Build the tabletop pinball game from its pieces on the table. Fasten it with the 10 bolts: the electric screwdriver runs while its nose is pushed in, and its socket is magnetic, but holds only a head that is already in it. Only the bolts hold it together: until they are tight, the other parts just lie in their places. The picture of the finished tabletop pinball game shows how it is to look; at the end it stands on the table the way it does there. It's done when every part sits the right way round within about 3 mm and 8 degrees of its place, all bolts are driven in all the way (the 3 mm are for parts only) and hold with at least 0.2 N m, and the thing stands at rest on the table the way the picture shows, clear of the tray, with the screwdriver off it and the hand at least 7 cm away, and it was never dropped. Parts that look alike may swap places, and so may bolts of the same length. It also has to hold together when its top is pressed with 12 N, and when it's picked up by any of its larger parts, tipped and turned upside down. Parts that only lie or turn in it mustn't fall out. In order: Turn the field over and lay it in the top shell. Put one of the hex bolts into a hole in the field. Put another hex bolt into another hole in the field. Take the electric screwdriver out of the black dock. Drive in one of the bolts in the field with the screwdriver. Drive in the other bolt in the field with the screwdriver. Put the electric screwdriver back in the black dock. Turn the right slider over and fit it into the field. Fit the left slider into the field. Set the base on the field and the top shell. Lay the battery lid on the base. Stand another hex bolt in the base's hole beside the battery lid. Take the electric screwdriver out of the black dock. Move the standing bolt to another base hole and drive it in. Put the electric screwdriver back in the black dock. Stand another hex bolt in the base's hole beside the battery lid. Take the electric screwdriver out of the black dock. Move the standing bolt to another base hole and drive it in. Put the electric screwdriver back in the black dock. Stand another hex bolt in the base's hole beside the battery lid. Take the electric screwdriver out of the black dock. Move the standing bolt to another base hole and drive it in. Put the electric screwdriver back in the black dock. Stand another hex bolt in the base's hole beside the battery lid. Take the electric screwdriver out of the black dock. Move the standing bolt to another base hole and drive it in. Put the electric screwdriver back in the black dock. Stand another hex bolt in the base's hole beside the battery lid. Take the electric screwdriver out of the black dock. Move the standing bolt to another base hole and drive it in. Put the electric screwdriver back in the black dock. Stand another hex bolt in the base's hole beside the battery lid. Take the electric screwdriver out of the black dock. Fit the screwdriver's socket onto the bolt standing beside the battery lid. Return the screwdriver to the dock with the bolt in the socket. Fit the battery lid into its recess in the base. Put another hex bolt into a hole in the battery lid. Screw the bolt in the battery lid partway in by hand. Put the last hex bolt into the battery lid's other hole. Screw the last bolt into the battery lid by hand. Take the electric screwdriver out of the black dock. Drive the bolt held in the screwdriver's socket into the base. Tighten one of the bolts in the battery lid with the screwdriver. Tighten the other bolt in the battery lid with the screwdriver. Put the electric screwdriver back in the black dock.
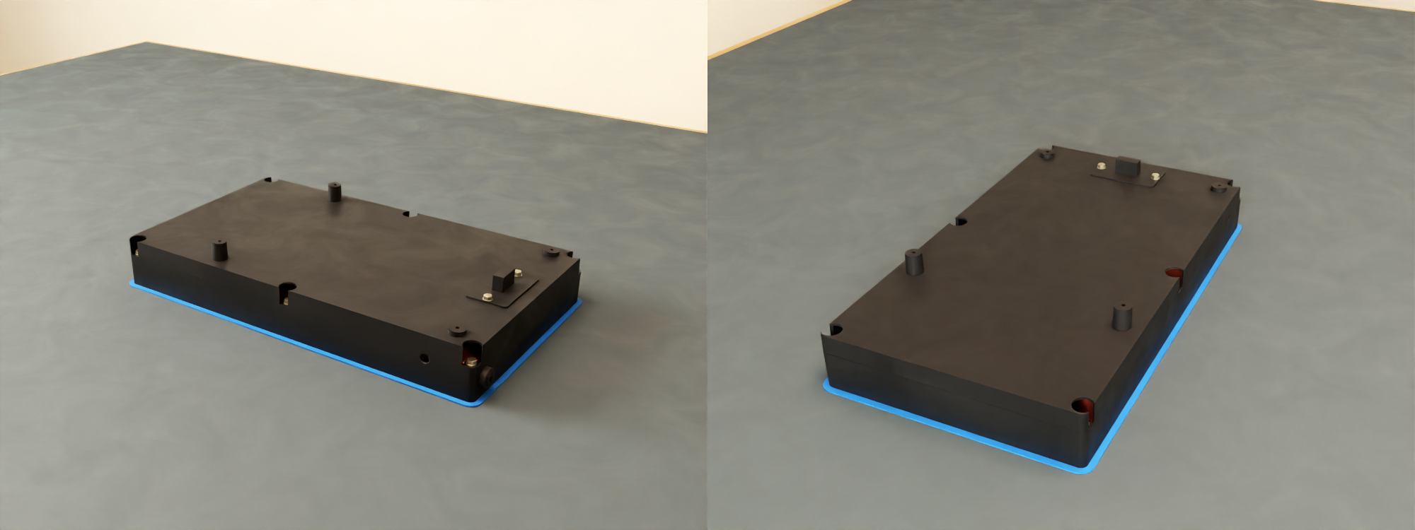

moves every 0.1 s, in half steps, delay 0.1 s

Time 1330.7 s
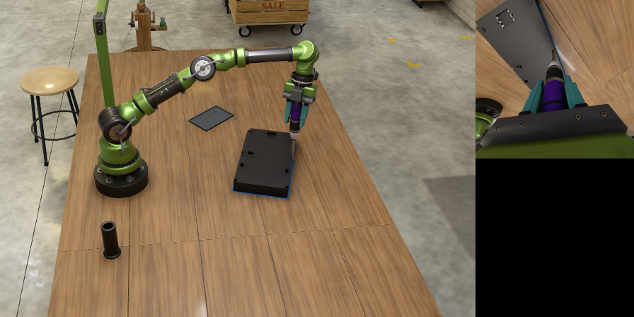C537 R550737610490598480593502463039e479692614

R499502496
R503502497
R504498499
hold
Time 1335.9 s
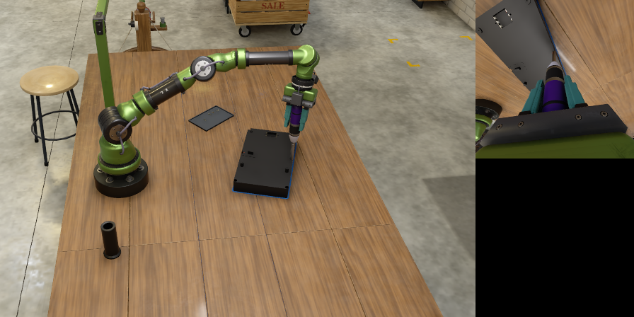C537 R550740610489598481593503463039e480692615

R500510500
hold
hold
hold
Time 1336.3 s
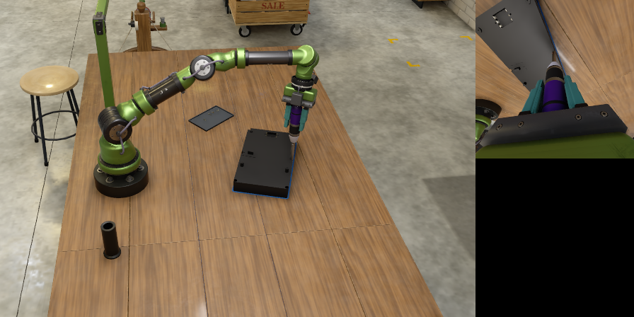C537 R550740610490598481593502463039e479692615

hold
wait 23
R502506501
R500500500501500498500
R500498500
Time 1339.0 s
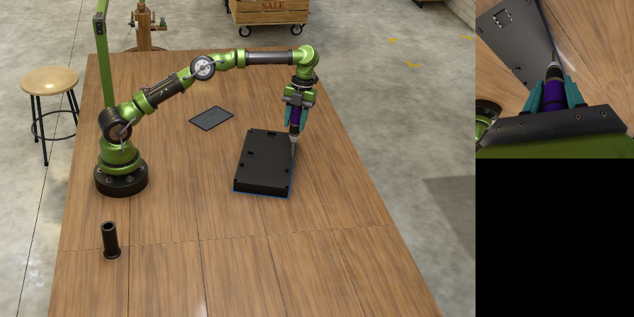C537 R550740610490598481593502463039e479692615

R502498501
R502498501
R501498498
R501498496
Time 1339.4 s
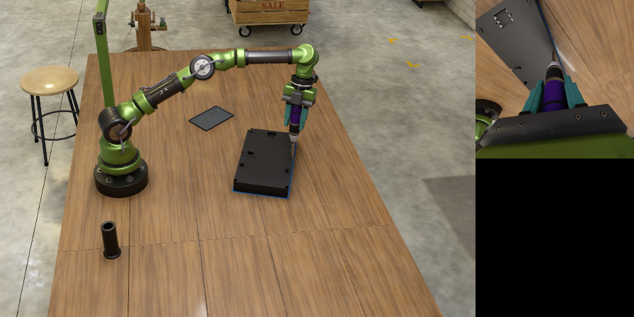C537 R550739610490598481593502463039e479691615

R503498497
R504498499
R504496501
hold
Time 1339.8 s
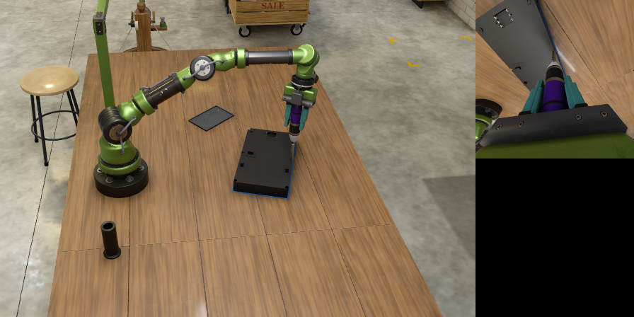C537 R550739610490598481593503463039e479692614

R500496500
hold
R501494498
hold
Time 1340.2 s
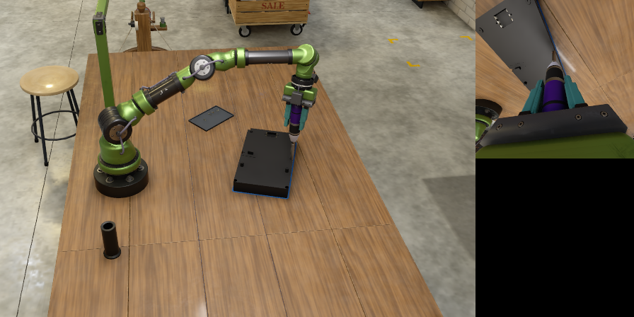C537 R550739610490598481593502463039e479691615

R503494499
R504492501
R501492503
R499494502
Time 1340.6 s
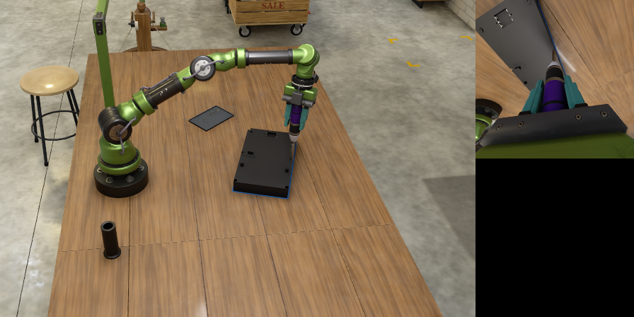C537 R550739610490598481593503463039e479692614

R497498501
R498498499
R501498498
hold
